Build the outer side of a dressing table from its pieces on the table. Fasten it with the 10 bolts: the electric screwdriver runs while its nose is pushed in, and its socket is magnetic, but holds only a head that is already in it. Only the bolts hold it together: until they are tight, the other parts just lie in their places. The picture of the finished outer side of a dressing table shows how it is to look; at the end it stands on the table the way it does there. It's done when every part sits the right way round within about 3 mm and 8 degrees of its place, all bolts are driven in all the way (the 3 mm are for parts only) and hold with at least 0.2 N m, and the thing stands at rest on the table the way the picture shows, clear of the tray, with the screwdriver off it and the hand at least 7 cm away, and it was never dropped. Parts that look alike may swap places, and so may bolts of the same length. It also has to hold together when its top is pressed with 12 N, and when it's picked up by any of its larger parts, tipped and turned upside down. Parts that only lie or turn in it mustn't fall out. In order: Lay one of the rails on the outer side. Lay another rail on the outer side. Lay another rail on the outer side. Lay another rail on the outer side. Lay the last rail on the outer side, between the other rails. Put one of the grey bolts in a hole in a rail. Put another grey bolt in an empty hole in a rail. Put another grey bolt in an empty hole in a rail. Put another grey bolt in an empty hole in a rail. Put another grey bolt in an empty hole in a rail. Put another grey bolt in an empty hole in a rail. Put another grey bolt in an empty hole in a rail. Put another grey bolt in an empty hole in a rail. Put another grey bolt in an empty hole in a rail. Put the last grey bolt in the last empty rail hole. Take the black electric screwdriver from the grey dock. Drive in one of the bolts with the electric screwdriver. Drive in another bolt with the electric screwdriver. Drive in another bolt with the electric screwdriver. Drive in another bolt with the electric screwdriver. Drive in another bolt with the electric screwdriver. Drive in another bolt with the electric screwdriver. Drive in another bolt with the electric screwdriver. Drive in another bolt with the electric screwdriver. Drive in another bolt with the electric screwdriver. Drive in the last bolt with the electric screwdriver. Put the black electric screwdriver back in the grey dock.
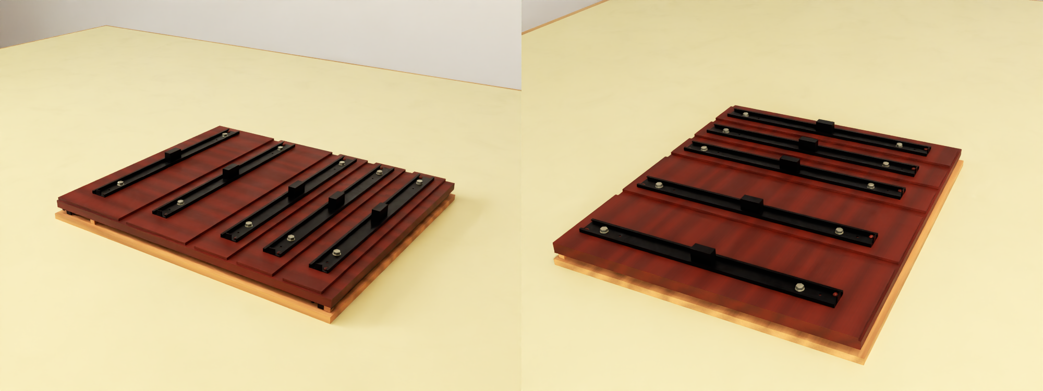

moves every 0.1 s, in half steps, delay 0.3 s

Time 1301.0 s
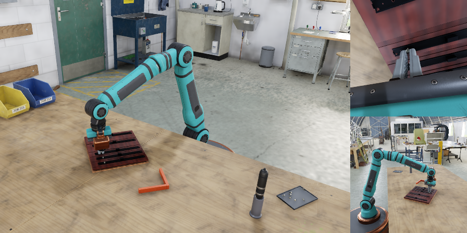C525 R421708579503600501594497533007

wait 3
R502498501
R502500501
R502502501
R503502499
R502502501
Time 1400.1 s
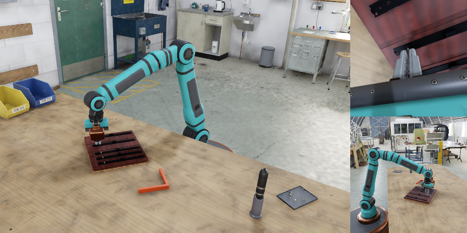C525 R414706597501600502597499522006

R503502503
hold
R502500500
hold
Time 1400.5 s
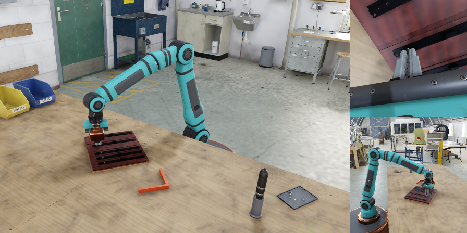C525 R414707598503600502597497522006

hold
R502498502
hold
hold
R502498500
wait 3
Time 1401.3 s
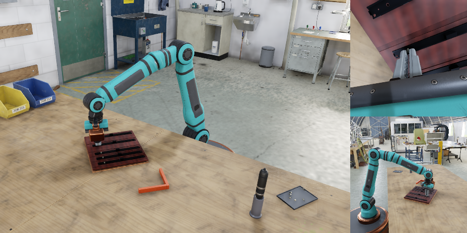C525 R414708598503600502597497522006

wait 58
R502498500
R502500498
R502502498
hold
R502502500
R502500500500496500500
R504500501500482500500
R506500501501462502500
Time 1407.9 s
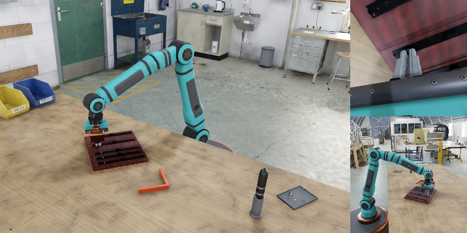C525 R414709598503600502597497522006

R508500502501434502500
R509500505501414503500
R507500505502412501500
R506498506503418499500
